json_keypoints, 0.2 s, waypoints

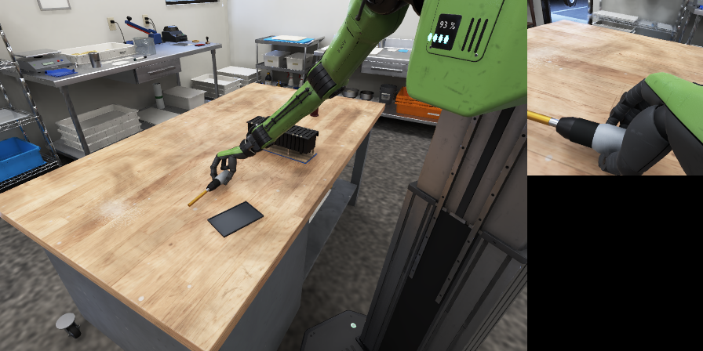R 286 -600 33, 42 18 -89, 58 -81 11, 26, tips 15 24 124, 24 67 125, 6 64 125, -11 43 56. Base. Camera 512 258 606, -35 -77 -54, -91 42 0
{"arm": {"points": [235.4, -621.8, 139.8, 272.9, -581.1, 30.9, 299.7, -618.3, 36.0], "thumb": [15.0, 24.5, 124.3], "index": [23.7, 66.9, 124.8], "middle": [5.9, 64.3, 125.3], "ring": [-10.6, 43.1, 56.0]}, "base": [0.0, 0.0, 0.000]}

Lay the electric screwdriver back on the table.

{"arm": {"points": [234.2, -619.6, 129.3, 276.8, -586.6, 20.9, 294.5, -611.6, 24.7], "thumb": [16.9, 45.1, 118.4], "index": [22.4, 56.6, 121.9], "middle": [5.5, 56.8, 122.1], "ring": [-10.6, 43.0, 56.1]}}
